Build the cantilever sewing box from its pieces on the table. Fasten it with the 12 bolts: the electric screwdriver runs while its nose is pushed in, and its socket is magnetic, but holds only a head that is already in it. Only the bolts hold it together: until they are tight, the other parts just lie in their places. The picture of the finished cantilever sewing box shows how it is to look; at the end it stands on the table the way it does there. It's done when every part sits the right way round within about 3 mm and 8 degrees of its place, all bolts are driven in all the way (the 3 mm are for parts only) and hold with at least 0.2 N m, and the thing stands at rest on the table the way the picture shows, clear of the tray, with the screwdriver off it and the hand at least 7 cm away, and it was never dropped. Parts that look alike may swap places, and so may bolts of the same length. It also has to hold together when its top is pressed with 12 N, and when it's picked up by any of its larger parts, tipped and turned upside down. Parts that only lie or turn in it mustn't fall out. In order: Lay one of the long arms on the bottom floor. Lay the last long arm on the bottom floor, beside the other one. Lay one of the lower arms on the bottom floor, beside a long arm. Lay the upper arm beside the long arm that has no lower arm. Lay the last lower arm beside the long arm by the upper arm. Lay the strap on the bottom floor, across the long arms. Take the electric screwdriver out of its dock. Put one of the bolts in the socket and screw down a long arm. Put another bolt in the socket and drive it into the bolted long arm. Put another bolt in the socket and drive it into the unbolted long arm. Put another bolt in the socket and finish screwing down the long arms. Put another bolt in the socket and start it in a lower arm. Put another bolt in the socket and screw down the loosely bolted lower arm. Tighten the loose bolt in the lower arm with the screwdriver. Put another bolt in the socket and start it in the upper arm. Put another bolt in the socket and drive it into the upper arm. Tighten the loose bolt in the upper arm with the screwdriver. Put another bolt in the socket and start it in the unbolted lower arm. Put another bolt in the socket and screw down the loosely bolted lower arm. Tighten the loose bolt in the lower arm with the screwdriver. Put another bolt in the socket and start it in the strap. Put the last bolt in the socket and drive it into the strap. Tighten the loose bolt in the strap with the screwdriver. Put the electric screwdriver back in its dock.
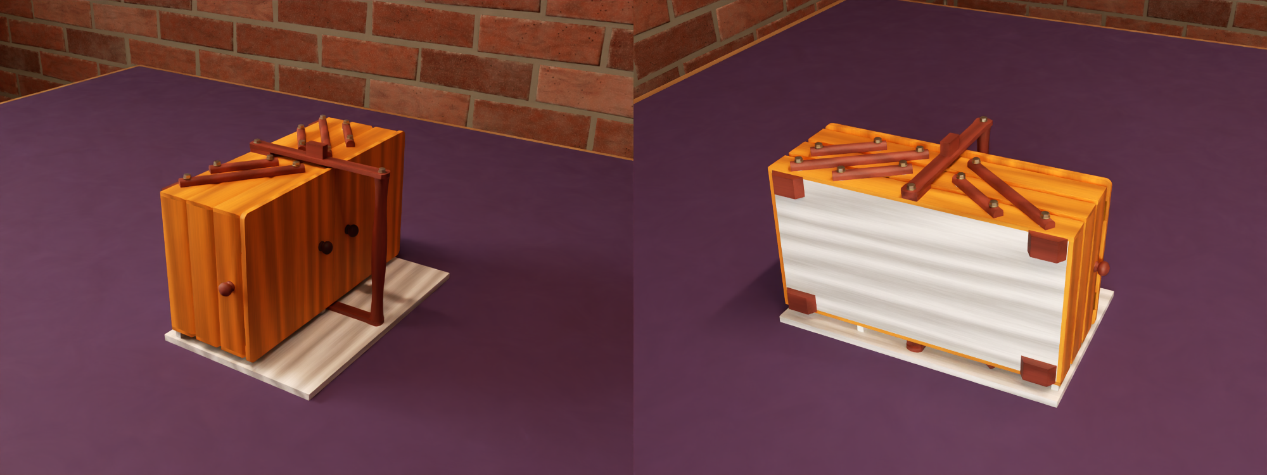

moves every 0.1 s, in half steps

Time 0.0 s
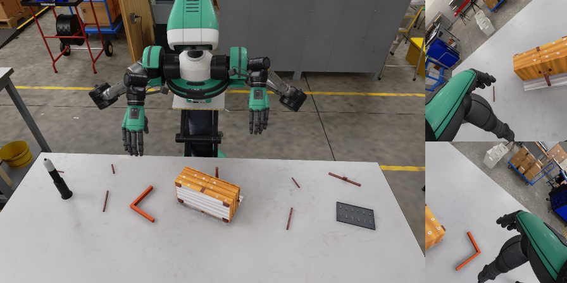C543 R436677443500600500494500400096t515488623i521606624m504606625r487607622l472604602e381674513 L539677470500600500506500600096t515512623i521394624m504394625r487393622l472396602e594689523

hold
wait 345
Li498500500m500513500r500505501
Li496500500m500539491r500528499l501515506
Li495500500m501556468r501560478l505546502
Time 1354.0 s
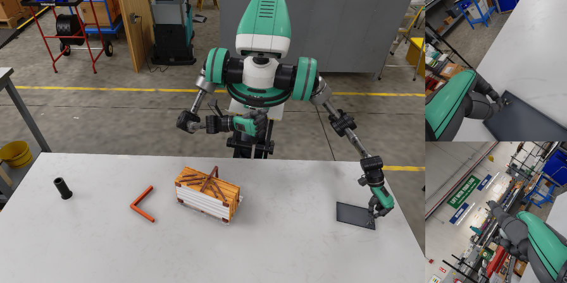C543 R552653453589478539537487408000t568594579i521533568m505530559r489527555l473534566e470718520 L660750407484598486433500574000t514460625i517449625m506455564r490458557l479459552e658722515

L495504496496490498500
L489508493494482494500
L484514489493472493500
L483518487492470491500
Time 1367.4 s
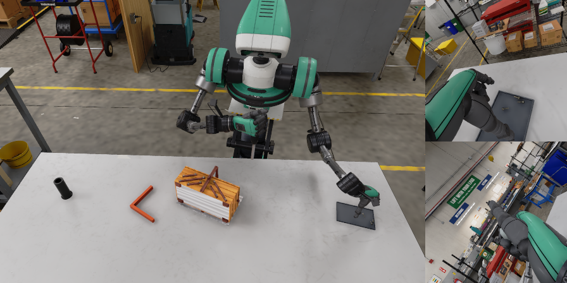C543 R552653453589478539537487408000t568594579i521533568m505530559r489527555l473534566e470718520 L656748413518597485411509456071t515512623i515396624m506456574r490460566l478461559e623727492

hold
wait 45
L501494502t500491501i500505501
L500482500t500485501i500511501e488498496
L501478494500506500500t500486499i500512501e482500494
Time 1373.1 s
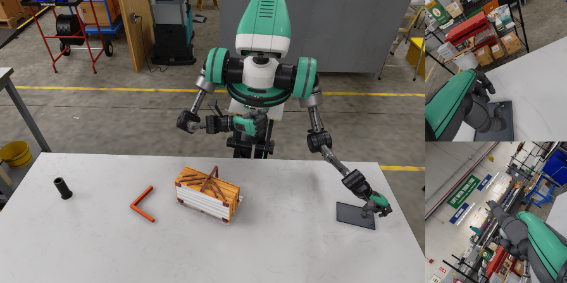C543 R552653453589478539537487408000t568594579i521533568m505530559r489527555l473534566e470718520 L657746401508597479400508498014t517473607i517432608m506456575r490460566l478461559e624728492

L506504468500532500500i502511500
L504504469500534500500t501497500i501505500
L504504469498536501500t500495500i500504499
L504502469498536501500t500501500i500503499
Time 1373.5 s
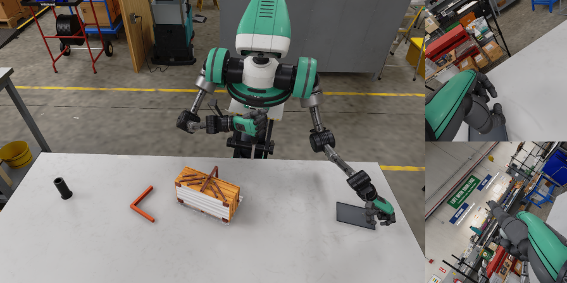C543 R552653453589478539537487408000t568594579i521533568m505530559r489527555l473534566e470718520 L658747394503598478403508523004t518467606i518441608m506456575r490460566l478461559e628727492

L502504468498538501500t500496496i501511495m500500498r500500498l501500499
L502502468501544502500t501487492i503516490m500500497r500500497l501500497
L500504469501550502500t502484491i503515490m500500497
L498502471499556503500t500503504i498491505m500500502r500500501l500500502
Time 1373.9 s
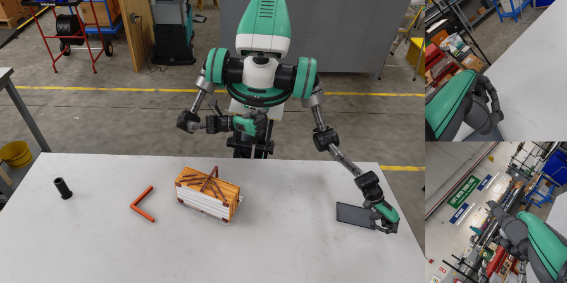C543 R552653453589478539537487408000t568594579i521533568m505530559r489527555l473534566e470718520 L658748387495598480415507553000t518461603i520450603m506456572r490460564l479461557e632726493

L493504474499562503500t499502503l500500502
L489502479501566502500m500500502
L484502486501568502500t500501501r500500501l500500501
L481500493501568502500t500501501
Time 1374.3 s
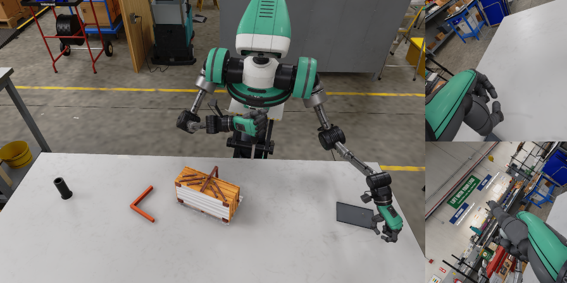C543 R552653453589478539537487408000t568594579i521533568m505530559r489527555l473534566e470718520 L655748383486598486449505586000t517464606i518442608m507456574r490460566l479461559e638723493

L480500498501568502500
L480500503501568502500
L483500510501570502500
L489500516501570502500
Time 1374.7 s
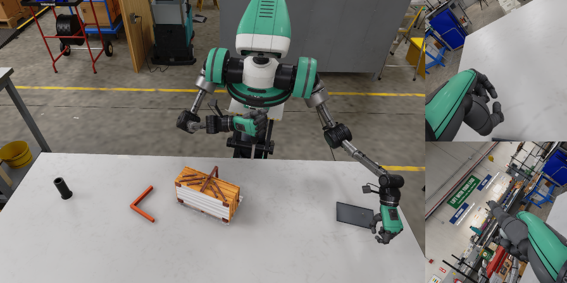C543 R552653453589478539537487408000t568594579i521533568m505530559r489527555l473534566e470718520 L651749384481598495495504600001t517465606i518442608m507456574r490460566l479461560e643719492

L494500525501568502500
L498500532501568502500
L505500539503568501500
L511498545503570501500
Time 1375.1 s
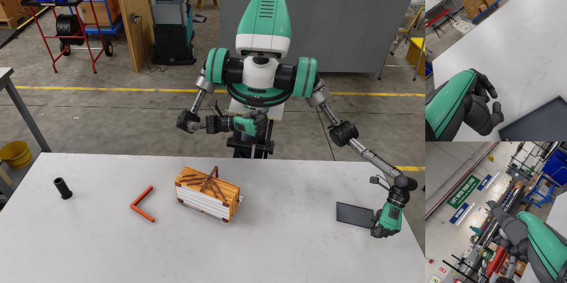C543 R552653453589478539537487408000t568594579i521533568m505530559r489527555l473534566e470718520 L651749391481598506542502591001t517465606i518441608m507456574r490460566l479461560e647712488

L514500553503570501500
L516500556503568501500
L518500559503568498500
L517502558503566498500
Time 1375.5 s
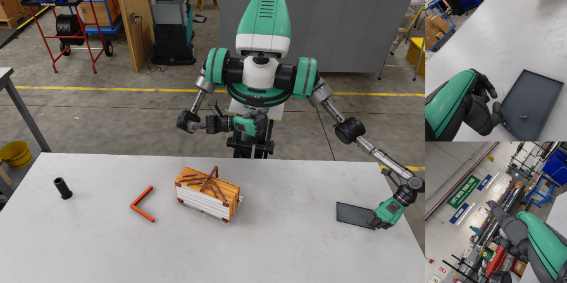C543 R552653453589478539537487408000t568594579i521533568m505530559r489527555l473534566e470718520 L655750403488598515580501560001t517465606i518441608m507456574r490460566l479461560e649704484

L514510553503558501500
L510518539503544501500
L505526520
L501522509502508499500
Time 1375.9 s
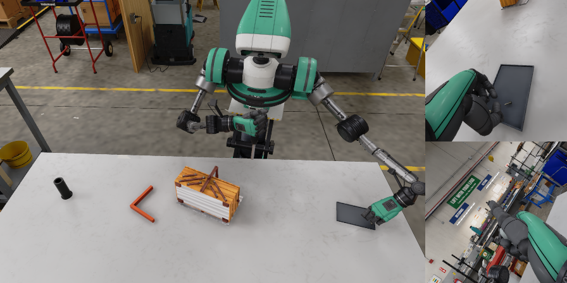C543 R552653453589478539537487408000t568594579i521533568m505530559r489527555l473534566e470718520 L657754409492598519592500538001t517465606i518441608m507456574r490460566l479461560e648697479

L499512503
L500502500
hold
hold
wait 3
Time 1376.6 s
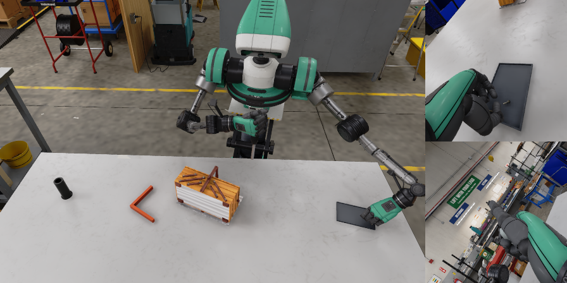C543 R552653453589478539537487408000t568594579i521533568m505530559r489527555l473534566e470718520 L657755409492598519593500538001t517465606i518441608m507456574r490460566l479461560e648695478

hold
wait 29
L499504503500498500500
L500512507
L498522513502496499500
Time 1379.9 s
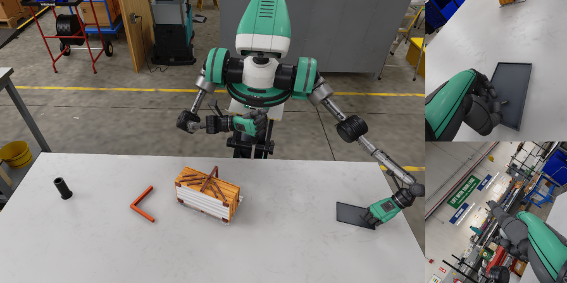C543 R552653453589478539537487408000t568594579i521533568m505530559r489527555l473534566e470718520 L657757410492598519592500539001t517465606i518441608m507456574r490460566l479461560e648697480

L499528514500496500500
L500528512500496500500
L500520507
L499510503
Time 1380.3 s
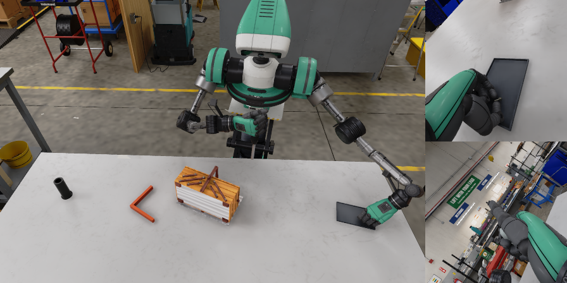C543 R552653453589478539537487408000t568594579i521533568m505530559r489527555l473534566e470718520 L657761412492598519591500541000t517464606i518442608m507456574r490460566l479461560e649702483

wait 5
Lt500500501i500501501
Lt500499500i500501500
Lt501497499i501503499m500500498r500500498l500500498
Lt501496498i501504498m500500497r500500497l501500497
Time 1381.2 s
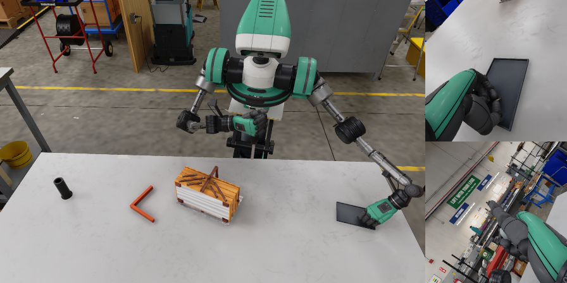C543 R551653454589478539537487408000t568594579i521533568m505530559r489527555l473534566e470718520 L657761412492598519591500541000t518463605i519443607m507456574r490460566l479461559e649702483

Lm500500497
Lm500500497r500500497l501499497
Lt500499500i500501500m500500497r500500497
Lm500500497l500500498
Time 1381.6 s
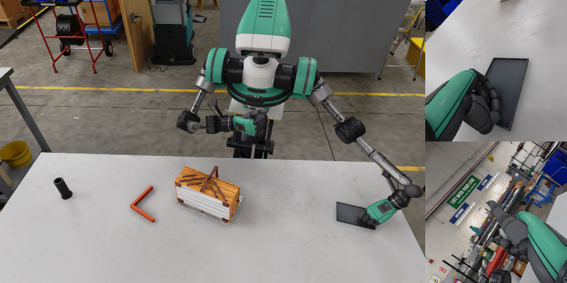C543 R552653453589478539537487408000t568594579i521533568m505530559r489527555l473534566e470718520 L657761412492598519591500541000t518460604i519446606m507456569r490460561l479460555e649702483

Lm500500497r500500497l500500498
Lt500499500m500500497
Lm500500497r500499498
Ll500499499
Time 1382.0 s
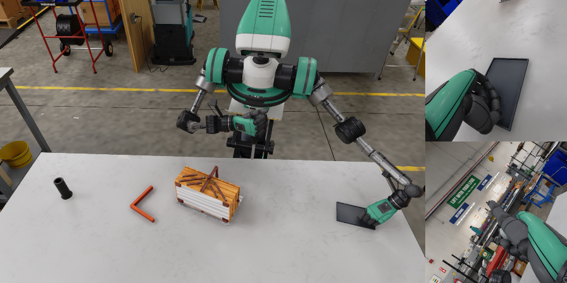C543 R552653453589478539537487408000t568594579i521533568m505530559r489527555l473534566e470718520 L657761412492598519591500541000t518460604i519446606m507456565r490460559l479460553e649702483

Lt500498500i500502500m500499499r500499499
Lm500499499r500499498l500499499
Lm500499499l500499499
Lm500500499r500499498l500499499
Lt500497499m500500499r500499499
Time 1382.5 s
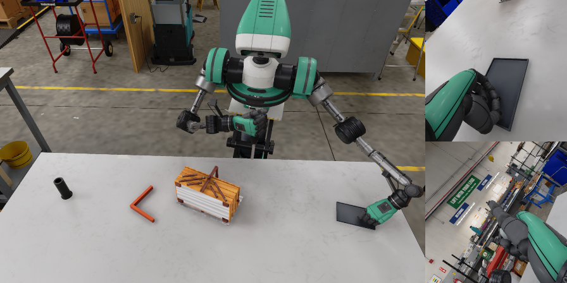C543 R552653454589478539537487408000t568594579i521533568m505530559r489527555l473534566e470718520 L657761412492598519591500541000t518460605i519446606m507455564r490458557l478458552e649702483

Li500503499r500499499l500500499
hold
hold
hold
Lr499499500
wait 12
Ri500501495m500503498 L501496502t500496499i501504499
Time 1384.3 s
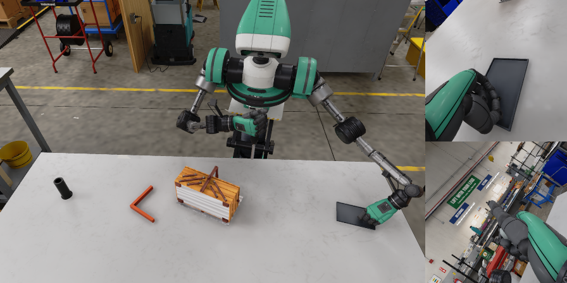C543 R551653454589478539537487408000t568594579i521533568m505530559r489527555l473534566e470718520 L657761412492598519591500541000t518460605i519446606m507455563r489457556l478458551e649702483

Ri500501496r500502497 L498482501
Rm500502499 L487468506504500502500t500496498i501504498
Ri500501497r500501498 L471456513510500505500t501495497i501505497
Rl500501497 L448456523517500508500
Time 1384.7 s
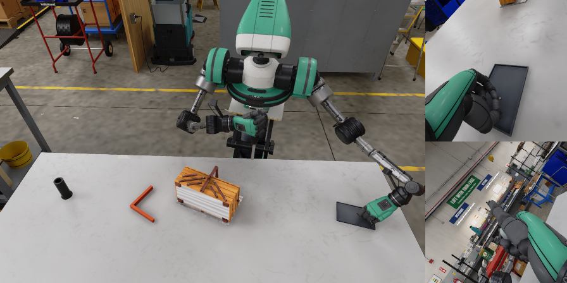C543 R552653453589478539537487408000t568594579i521533568m505530559r489527555l473534566e470718520 L654756413491597522591500541000t518459605i520447607m507455563r489457556l478458551e650705485

L427458531523500511500
L416462535526500512500e493528516
L416464535529500513500e502518515
L416464535529500513500e509508515
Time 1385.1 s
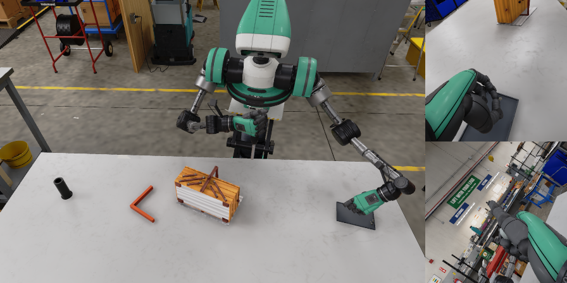C543 R552653453589478539537487408000t568594580i521533568m505530560r489527555l473534566e471717520 L637747420484591538591499541000t518459605i520447607m507455563r489457556l478458551e649710489

L414464536530498514500e513504513
Ri500501497 L413464537530498514500e515498512
L413466537530500514500e514496508
L412470533531500516500e507496503
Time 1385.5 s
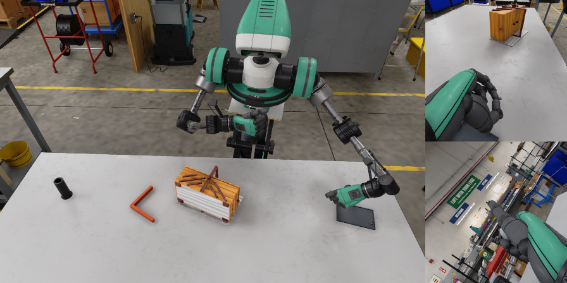C543 R552653453589478539537487408000t568594580i521533569m505530560r489527555l473534566e471717520 L619740429476579556591499541000t518459605i520447607m507455563r489457556l478458551e652711491

L411472531533498515500e501498497
L408474526534498517500e488504496
L405478526534498517500
L404480524534498517500
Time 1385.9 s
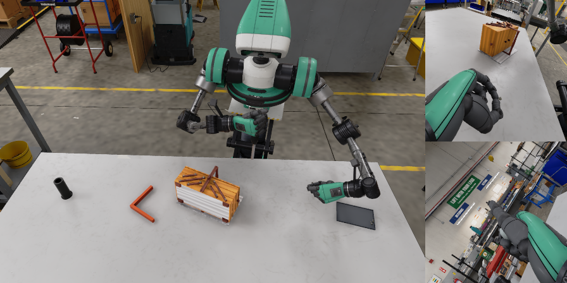C543 R552653453589478539537487408000t568594580i521533569m505530560r489527555l473534566e470717520 L600734435468561572591499541000t518459605i520447607m507455563r489457556l478458551e649712490

L404482524534498517500
R499504503501494502500 L403482522536498516500
R498510504501486502500 L402482520536500516500
R496514505498478501500 L401482514537500517500
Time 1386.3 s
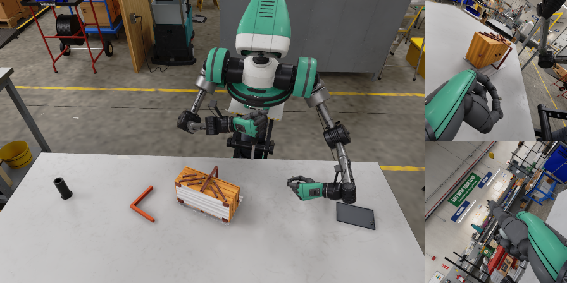C543 R551654454588478543541488410000t568594580i521533569m505530560r489527555l473534566e471718519 L579729440462537585591499541000t518459605i520447607m507455563r489457556l478458551e640718489

R495518508498476501500 L402484509537498517500
R494520509498474501500 L403484506539498518500
R494520509498474501500 L402482504539500518500
R495518508498474501500 L401482503539500518500
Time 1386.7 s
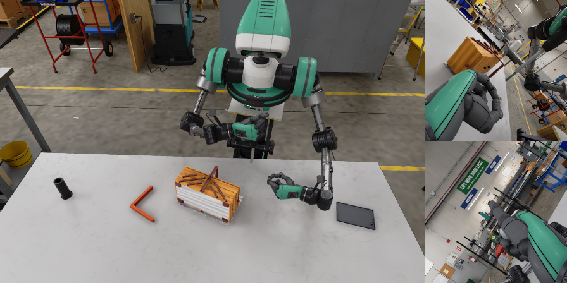C543 R550658456579478558556487419000t568594580i521533569m505530560r489527555l473534566e475717517 L558725442459507591591500541000t518459605i520447607m507455563r489457556l478458551e626723487

R497516507500478500500 L402484502538498516500
R498510504500486500500 L420486512529498513500e455514507
R499504503498494501500 L443488526520500509500
L466490533
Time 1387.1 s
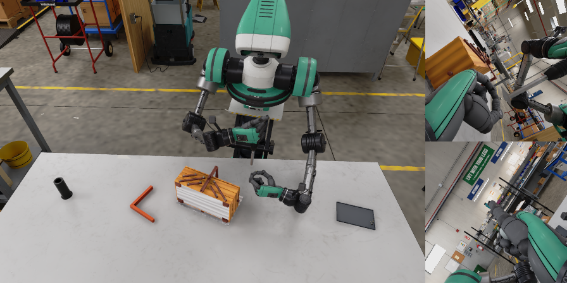C543 R549661457572477566565487425000t568594580i521533569m505530560r489527555l473534566e478717515 L543721443460485590591500541000t518459605i520447607m507455563r489457556l478458551e615725487

L479492531503498501500
L489496521
L496498509
hold
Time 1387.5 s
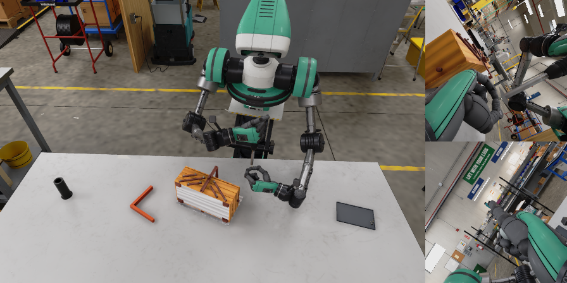C543 R549661457572478566565487425000t568594580i521533569m505530560r489527555l473534566e478717515 L538720448459482590591500541000t518459605i520447607m507455563r489457556l478458551e616728491

Li500505497
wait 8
Lt501495498
hold
hold
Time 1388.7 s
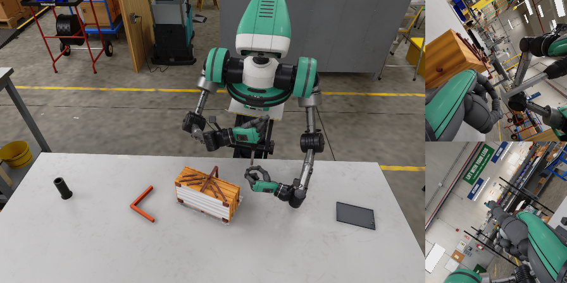C543 R549661457572478566565487425000t568594580i521533569m505530560r489527555l473534566e477717515 L538720448459482590591500541000t518459606i519447607m507455563r489457556l478458551e616728491

hold
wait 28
L499498503499498503500
L499496503499492503500
L499494503499488503500
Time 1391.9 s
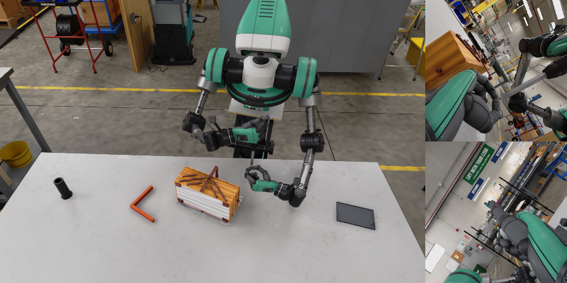C543 R549661457572478566565487425000t568594580i521533569m505530560r489527555l473534566e477717515 L538720448456482588589501545000t518459606i519447607m507455563r489457556l478458551e616729492

L501494502499486506500
L501496502499488506500
L501496502t500495497
hold
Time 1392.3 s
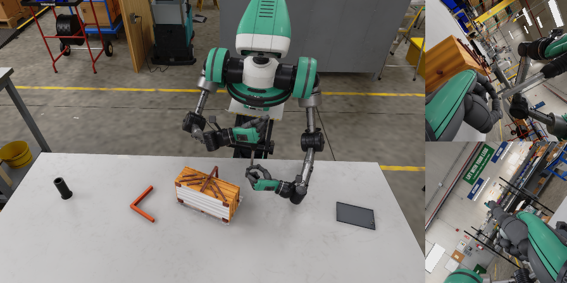C543 R549661457572478566565487425000t568594580i521533569m505530560r489527555l473534566e477717515 L538719448451482585586504550000t518459606i519447607m507455563r489457556l478458551e618731496

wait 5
Li501506496
hold
Lt500495498
hold
hold
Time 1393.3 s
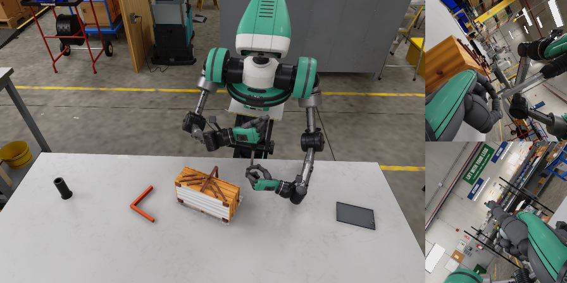C543 R549661457572478566565487425000t568594580i521533569m505530560r489527555l473534566e477717515 L538719448451482585586504550000t518459606i519447607m507455563r489457556l478458551e618731495

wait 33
L500496500
L500492500502500499500
L500492500
hold
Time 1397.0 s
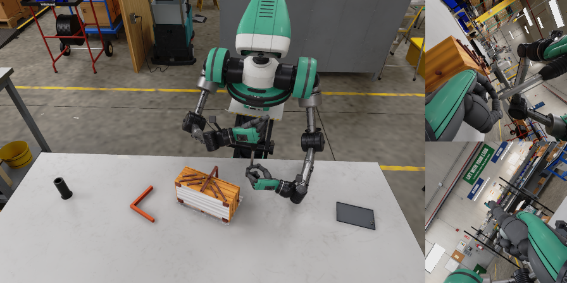C543 R549661457572478566565487425000t568594580i521533569m505530560r489527555l473534566e477717515 L538718448451481585586503550000t518459606i519447607m507455563r489457556l478458551e618731495

hold
L500498500
hold
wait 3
L499502503
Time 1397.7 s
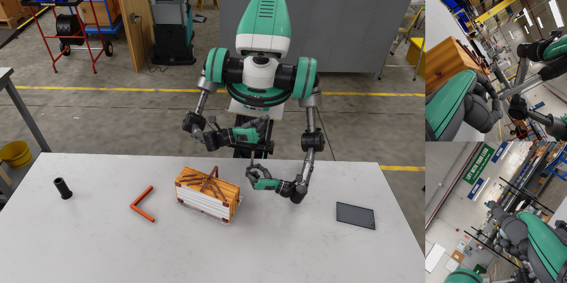C543 R549661457572478566565487425000t568594580i521533569m505530560r489527555l473534566e478717515 L538717448451481585586503550000t518459606i519447607m507455563r489457556l478458551e618731495

L499504503
hold
hold
L500502500
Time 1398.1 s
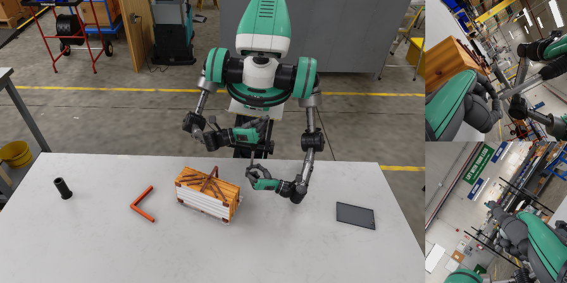C543 R549661457572478566565487425000t567595580i521533569m505530560r489527555l473534566e477717515 L538718448451481585586503550000t518459606i519447607m507455563r489457556l478458551e618731495

hold
hold
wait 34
Lt499495497
hold
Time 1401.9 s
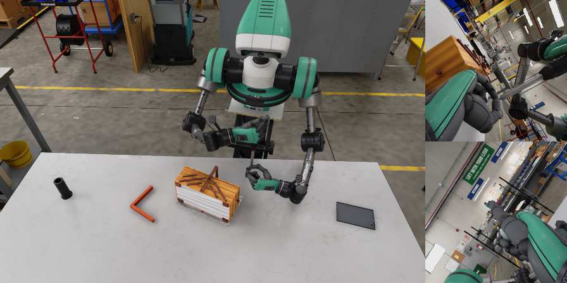C543 R549661457572478566565487425000t567595580i521533569m505530560r489527555l473534566e477717515 L538718448451481585586503550000t518459606i519447607m507455563r489457556l478458551e618731495

Ri500502500m500502502r500502502l500501500 Lt500497499i501503498
Ri500502499m500502501r500502501l500501499 Lt501500500i500501500
Rm500502500 Lt501501500i500499500
Rm501502498r500502499l500501498 Lt500502500i500498500
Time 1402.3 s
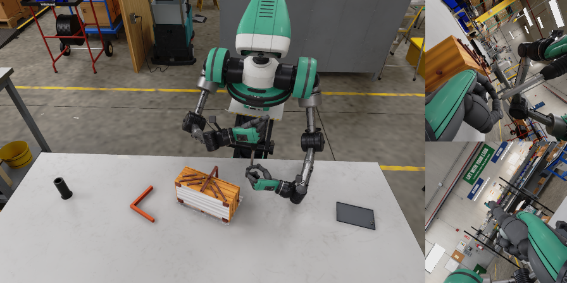C543 R549661457572478566565487425000t567594580i521534570m505530561r489528557l473535568e477717515 L538718448451481585586503550000t518460606i519447608m507455563r489457556l478458551e618731495

Lt500503500i500497500
Ri501500492m500503496r500502493l500500494 Lt500503500i500497500
Lt500505500i499495500m500501504r500501502l500501501
Lt499504500i499495500m500500506r500502506l501502505
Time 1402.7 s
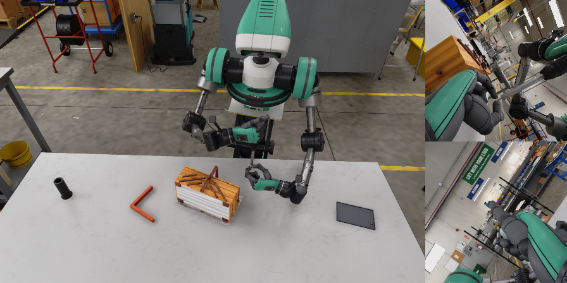C543 R549661457572478566565487425000t567594580i521533569m505530560r489528555l473535567e477717515 L538718448451481585586503550000t518463606i519443608m507455563r489457556l478458551e618731495

Lt499503500m500500506r500501504l500501504
Rr500502496 Lm500500506r501503504l501501503
R501494502 L502500496t500501500m499501505r501502504l500500502
R501484502 L509502488m499500502r500501505
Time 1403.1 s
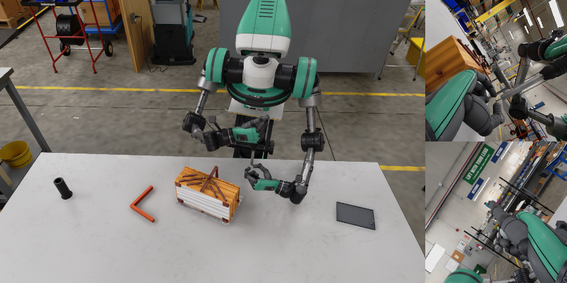C543 R549661457572478566565487425000t567595580i522533568m505530559r489528554l473534566e477717515 L538718448451481585586503550004t518467606i518439608m506456572r490461563l478460556e618731495

R492478498 L510506475497494495500m500500502l500500502
R477478489 L505514462493486485500
R456486478 L495520454490476476500l501500502
R435494467 L484522456486468469500
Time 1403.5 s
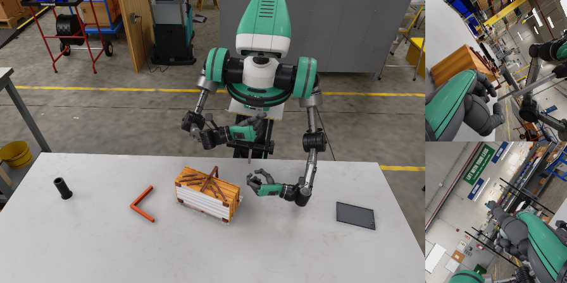C543 R544657454572478566565487425000t567595580i522533568m505530559r489528554l473534566e476714513 L539721440442489581581497558005t518467606i518439608m506456574r490460566l478460558e620729493

R422502461 L477524458485464465500
R418504459e481464484 L472526458484462463500l500501501
R418504459 L470526460484460463500e534490498
R417504460 L470524460484460463500
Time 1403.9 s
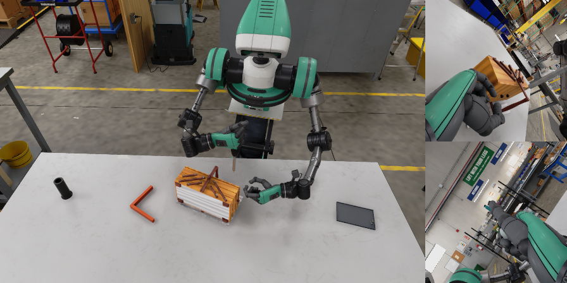C543 R528658446572478566565487425000t567595580i522533568m505530559r489528554l473534566e473707510 L533728431424515563561486578005t518467606i518439608m507456574r490460566l479461559e626728493

R418504462 L475518464485466467500
R422504461 L482514474487474475500
R431506465 L488508484492482484500
R452510476
